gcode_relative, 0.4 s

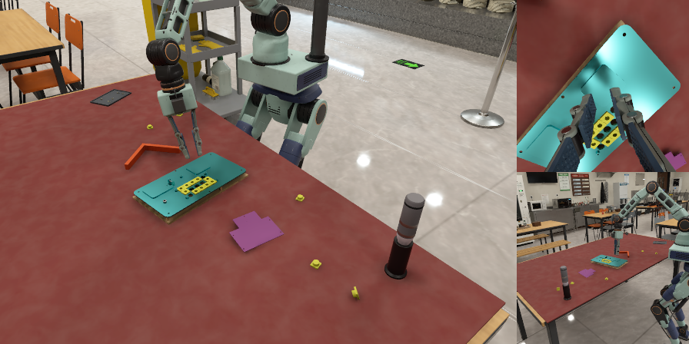R 543 116 86, -3 21 -98, -81 56 15, 24. Base. Camera 1172 901 671, -63 -53 -56, -64 77 -1

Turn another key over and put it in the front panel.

G91 G1 X-10.1 Y-34.6 Z-2.1 A5.0 B3.0 C-14.2 S23.7
